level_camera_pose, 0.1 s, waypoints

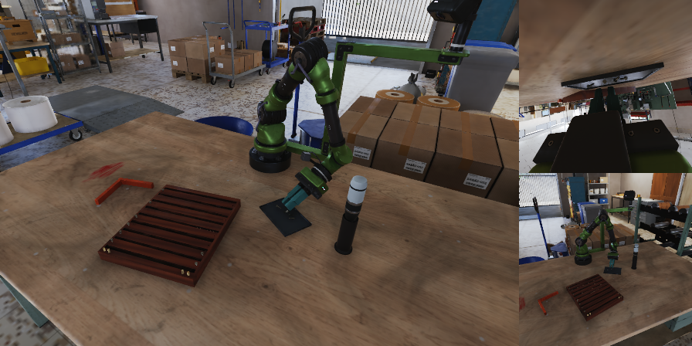R 93 552 677, -74 57 -36, 44 0 -90, 10. Camera 586, 0 54 84, 100 -1 0
R523638419426557464544500410010

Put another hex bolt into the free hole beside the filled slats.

R523641419427558464544500410010
